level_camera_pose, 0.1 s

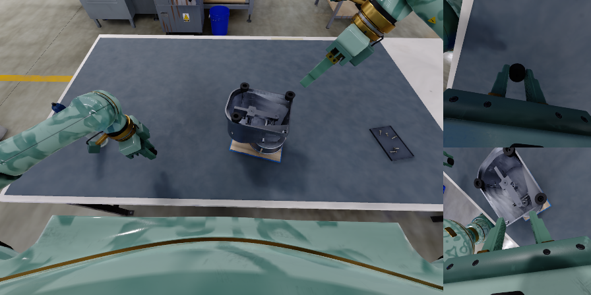R 218 289 347, -42 91 1, 59 26 76, 43. L -233 498 246, 20 98 0, -34 7 94, 28. Base. Head 1 62. Camera 1355, 0 89 46, 100 0 0
R555572337458591501559526576043 L442624312520598500466507594028 B500500500 E500500

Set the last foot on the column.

R546570338436577501543534583043 L448616314536593499455519587001
